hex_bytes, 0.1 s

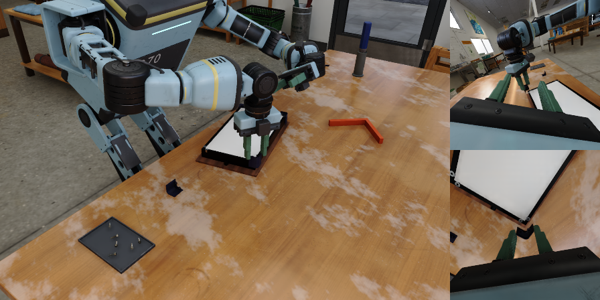R 80 575 868, 0 100 0, 93 0 36, 36. L 168 461 1045, -59 0 -81, -70 50 51, 56. Base. Camera 645, 0 55 84, 100 0 0

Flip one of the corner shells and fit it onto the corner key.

805801811800800800AFC8008008008008008007D4800800800
